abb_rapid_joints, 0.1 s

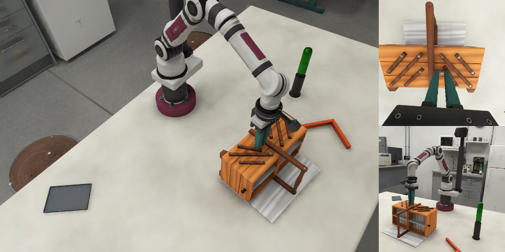R joints 11 34 85 -21 73 160, 442 -89 174, 0 -1 -100, -20 -98 1, 12. Camera 645 -603 921, -44 45 -78, 77 64 -6
MoveAbsJ [11.2,33.6,84.6,-20.7,73.1,160.2], vmax, fine, tool0;
g_MoveTo 12.2;

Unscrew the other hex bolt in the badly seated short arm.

MoveAbsJ [11.2,33.6,84.7,-20.7,73.0,160.2], vmax, fine, tool0;
